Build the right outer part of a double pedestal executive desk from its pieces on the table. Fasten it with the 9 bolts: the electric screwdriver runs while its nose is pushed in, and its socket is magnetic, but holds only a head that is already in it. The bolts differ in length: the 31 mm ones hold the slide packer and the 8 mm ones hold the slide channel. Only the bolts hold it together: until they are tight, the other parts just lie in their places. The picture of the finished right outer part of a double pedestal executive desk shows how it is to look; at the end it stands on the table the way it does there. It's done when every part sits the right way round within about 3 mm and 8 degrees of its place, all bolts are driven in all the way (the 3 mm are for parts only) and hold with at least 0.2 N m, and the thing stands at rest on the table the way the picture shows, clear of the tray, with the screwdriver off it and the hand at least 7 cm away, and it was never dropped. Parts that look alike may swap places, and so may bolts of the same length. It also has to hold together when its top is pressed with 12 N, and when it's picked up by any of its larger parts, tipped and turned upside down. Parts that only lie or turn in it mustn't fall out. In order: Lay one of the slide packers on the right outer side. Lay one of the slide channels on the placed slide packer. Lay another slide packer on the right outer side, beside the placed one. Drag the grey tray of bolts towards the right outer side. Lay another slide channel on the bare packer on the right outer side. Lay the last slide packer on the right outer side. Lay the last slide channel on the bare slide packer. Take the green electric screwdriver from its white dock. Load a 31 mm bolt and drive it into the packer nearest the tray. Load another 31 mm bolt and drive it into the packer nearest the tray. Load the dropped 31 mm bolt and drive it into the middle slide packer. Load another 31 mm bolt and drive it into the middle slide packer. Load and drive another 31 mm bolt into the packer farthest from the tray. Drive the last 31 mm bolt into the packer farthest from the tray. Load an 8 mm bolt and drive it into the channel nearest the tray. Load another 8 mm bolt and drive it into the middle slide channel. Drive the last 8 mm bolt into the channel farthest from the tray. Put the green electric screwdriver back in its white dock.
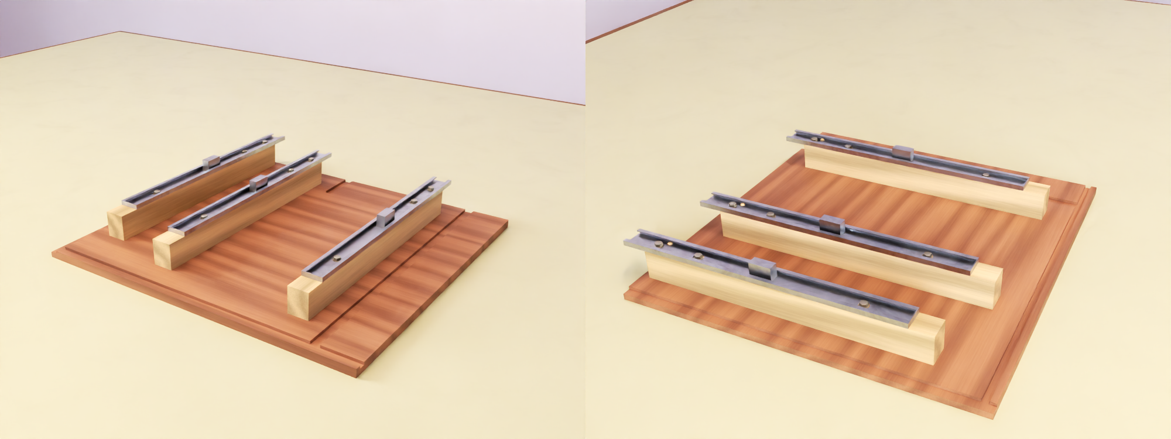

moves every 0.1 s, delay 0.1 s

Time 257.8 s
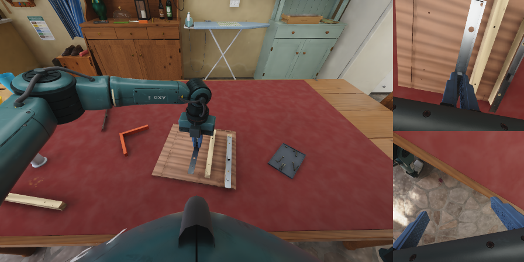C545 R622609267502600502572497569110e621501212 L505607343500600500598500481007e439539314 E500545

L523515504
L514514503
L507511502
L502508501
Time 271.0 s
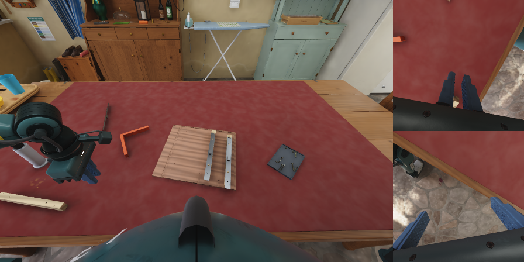C545 R622611267502600502572497569110e622502213 L421600304501600499506499400014e366537253 E500545

L462501484500515501500
L468501486500513500500e497507464
L477501490500510500500
L485500493500507501500
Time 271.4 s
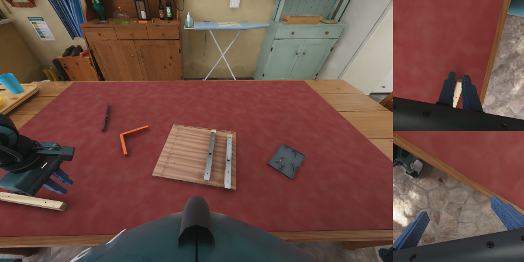C545 R622609267502600502572497569110e622502212 L407600298501600500486500401014e365538236 E500545

L492500497
hold
hold
hold
hold
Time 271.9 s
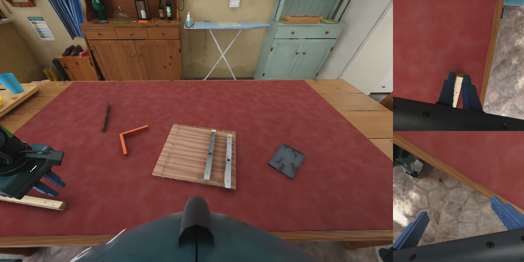C545 R622609267502600502572497569110e622502212 L405600297500600500484500401014e365538234 E500545

B500502500
B500506500
B501512501
B502519502
B502524502
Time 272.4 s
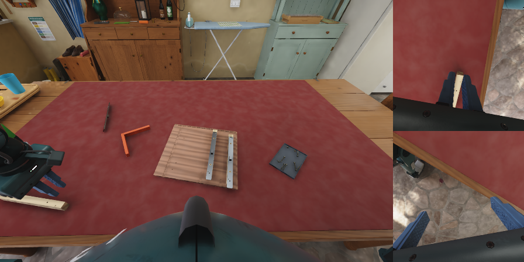C545 R622610267501600502572497569110e620502213 L405600297500600500484500401014e363538234 E500545

B502529502
B502532502
B502533502
B502533502
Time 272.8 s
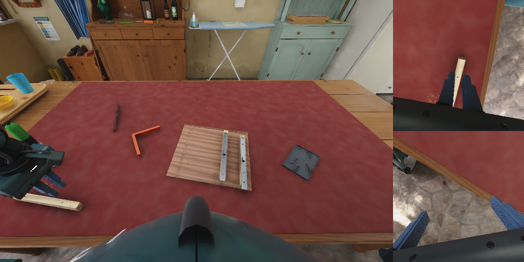C545 R622609267502600502572497569110e620502212 L405600297500600500484500401014e363538234 E500545

B502532502
B502530502
B502527502
B501522502
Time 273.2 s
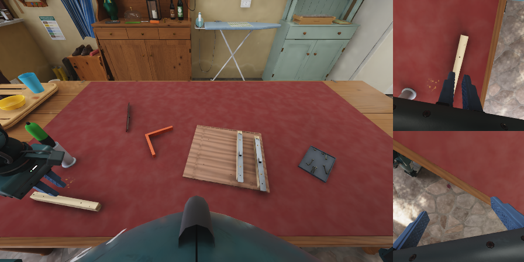C545 R622609267502600502572497569110e620502212 L405600297500600500484500401014e363538234 E500545

B501516501
B501510500
hold
hold
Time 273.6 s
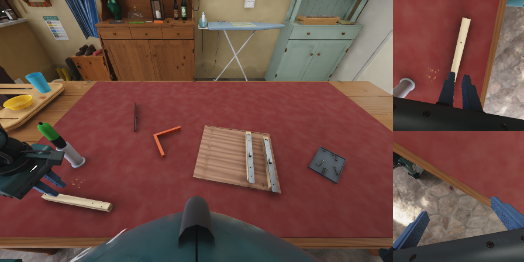C545 R622609267502600502572497569110e622502212 L405600297500600500484500401014e365538234 E500545

hold
hold
hold
hold
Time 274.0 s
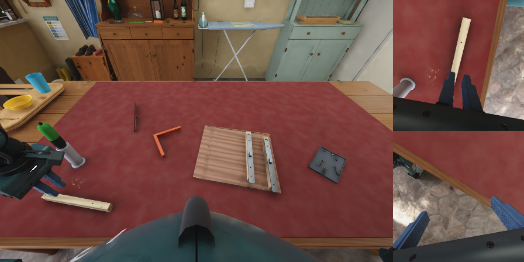C545 R622609267502600502572497569110e622502212 L405600297500600500484500401014e365538234 E500545

hold
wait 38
L500500500500500500507
L500502500
L499506500500500500515
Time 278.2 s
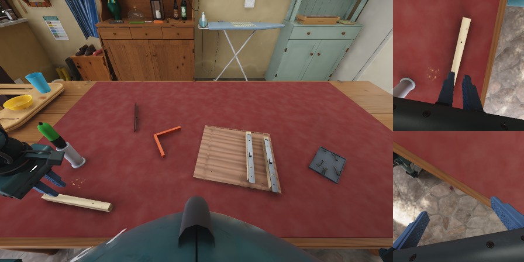C545 R622609267502600502572497569110e622502212 L405600297500600500484500401021e365538234 E500545

L499513501
L498519501500500500509
L497524501
L497527502
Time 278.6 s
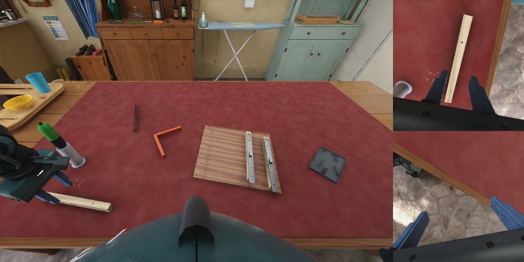C545 R622609267502600502572497569110e622502212 L404608298500600499484499401039e365538236 E500545

L498526502
L499521501
L499514500
L499508500
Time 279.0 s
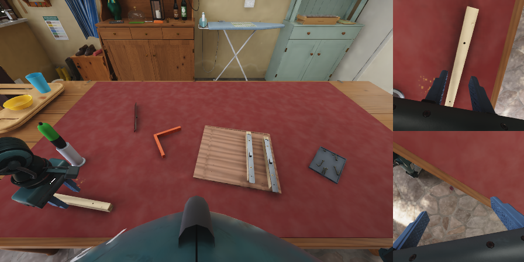C545 R622609267502600502572497569110e622502212 L404617298500600500484500401039e365538239 E500545

hold
hold
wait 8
L500501500
hold
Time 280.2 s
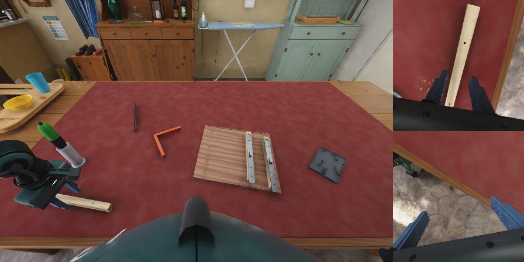C545 R622609267502600502572497569110e622502212 L404618298500600500484500401039e365539239 E500545

hold
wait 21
L500501501
L500504501
L499508501
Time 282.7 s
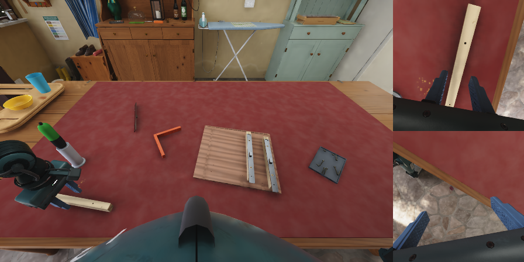C545 R622609267502600502572497569110e622502212 L404619298500600500484500401039e365539240 E500545

L498512502
L499513502499500500500
L500513501
L500510500
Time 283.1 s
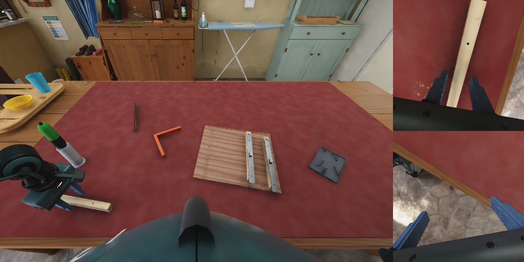C545 R622609267502600502572497569110e622502212 L403625299500600499484499401039e365539243 E500545

L500507499
L500504500
hold
hold
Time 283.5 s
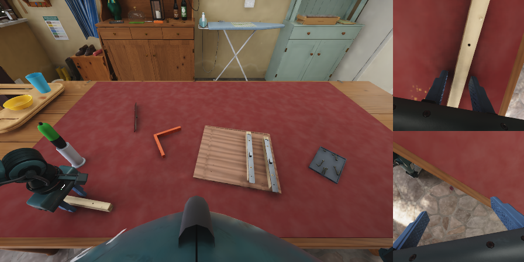C545 R622609267502600502572497569110e622502212 L403627299500600499484499401039e365540244 E500545

L500500500500500500461
hold
hold
hold
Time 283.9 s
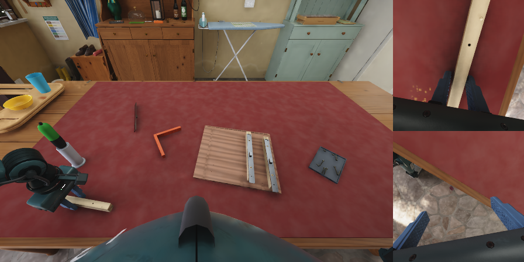C545 R622609267502600502572497569110e622502212 L403627299500600499484499401019e365540244 E500545

hold
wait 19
L500499500
L500497500
L500494500
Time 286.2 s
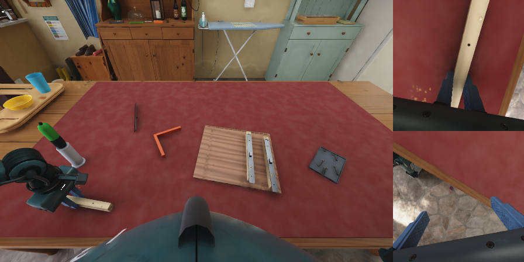C545 R622609267502600502572497569110e622502212 L403626299500600499484499401018e365540243 E500545

L502489501
L504484502500498500500
L510481505500496500500
L517480508500493500500
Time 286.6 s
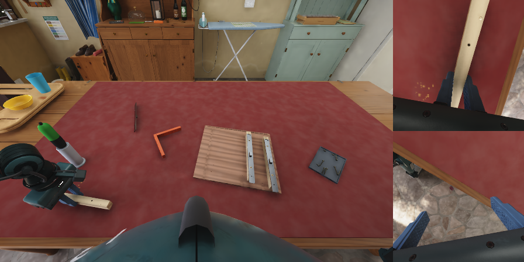C545 R622609267502600502572497569110e622502212 L405621300500600499486499401018e365539243 E500545

L526483512500490500500
L532487514500488501500
L537490516500486500500e508499540
L540493518500485500500
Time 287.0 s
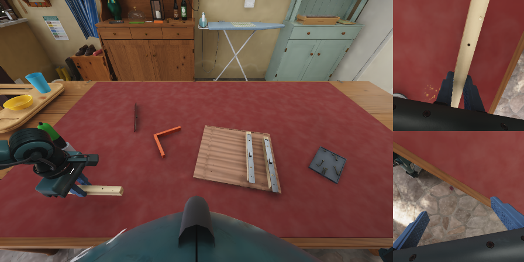C545 R622609267502600502572497569110e622501212 L417614305499600499502499400018e367539256 E500545

L541495519500485500500
L541497519500485500500
L541497519500485500500e522500544
L542497518501485500500
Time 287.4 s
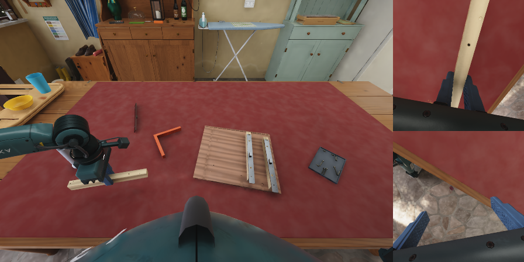C545 R622610267502600502572497570110e622502213 L435613313499600498525499403018e376540276 E500545

L542497519501484500500
L541497519500484499500
L540498519500485499500e531500534
L540500518501485500500
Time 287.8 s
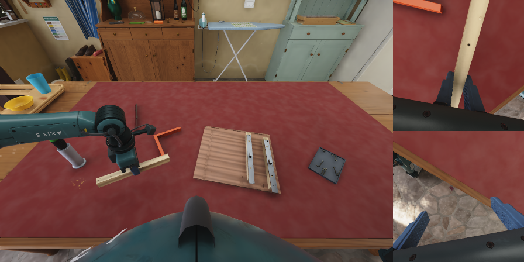C545 R622610267502600502572497569110e622502212 L453612322500600499547499412018e389541293 E500545

L540499518501485500500
L541499518500485500500
L541501518500485500500
L541502518501485500500
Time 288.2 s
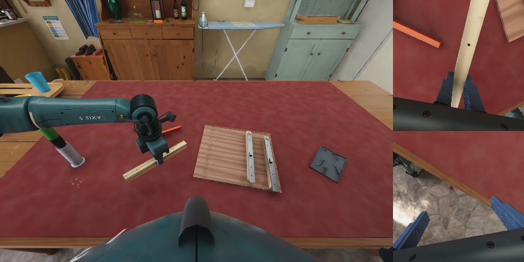C545 R622608267502600502572497569110e621501212 L472610330499600499567500425018e405541305 E500545

L541502517501485499500
L541502517500485499500
L541503518500485500500
L541503519501485500500
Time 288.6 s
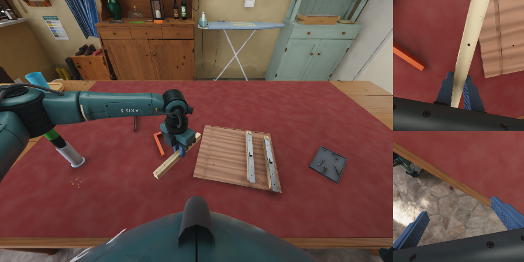C545 R622609267502600502572497569110e621501212 L490611338500600498582499443018e424544312 E500545

L541504519501485500500
L540505518501485500500
L538507518501486500500
L536509517501487500500
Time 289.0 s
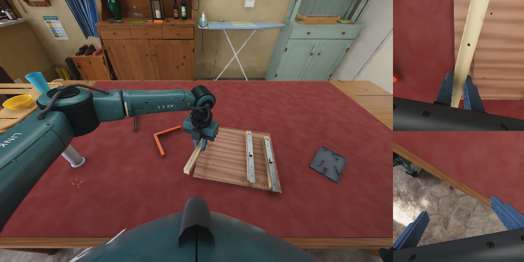C545 R622609267502600502572497569110e621501212 L508613346499600499593500464018e444547314 E500545

L529511514501489500500
L522512511501492499500
L513512508501495499500
L506510504501497500500
